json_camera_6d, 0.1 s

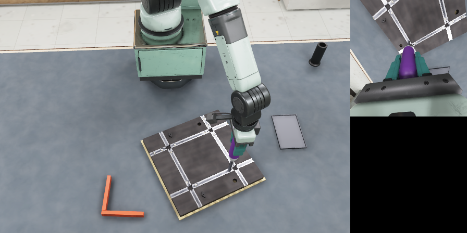R 184 88 1032, -1 58 81, -9 -81 58, 34. Camera 1071, 0 -58 -81
{"arm": {"position": [0.184, 0.088, 1.032], "rotation": [-0.996, 0.071, -0.057, -0.090, -0.810, 0.580], "gripper": 0.034}}

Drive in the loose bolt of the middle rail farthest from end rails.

{"arm": {"position": [0.182, 0.082, 1.025], "rotation": [-0.996, 0.071, -0.055, -0.090, -0.809, 0.581], "gripper": 0.025}}
